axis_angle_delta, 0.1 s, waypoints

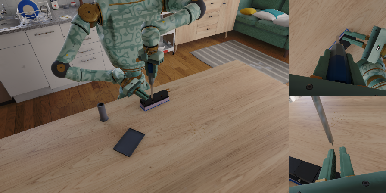R 403 -91 861, 78 48 -39, 53 -85 1, 10. L 427 -66 1018, 0 0 -100, -85 -52 0, 29. Base. Camera 1135 -426 1517, -71 32 -63, 45 89 -5

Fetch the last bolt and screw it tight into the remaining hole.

right position: -1.2 -0.7 0.0; rotation: -0.24 0.30 0.92 6.6
left position: -1.6 0.2 -0.3; rotation: 0.00 0.00 1.00 9.2; gripper: 0.0
base: 0.0 0.0 0.0
